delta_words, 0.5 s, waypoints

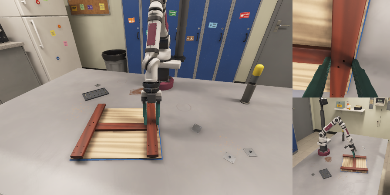R 15 397 445, 0 96 -28, 100 0 0, 40. Camera 434, -1 52 85, 100 2 0

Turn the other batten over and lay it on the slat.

R right 2 down 2 near 1 close 10
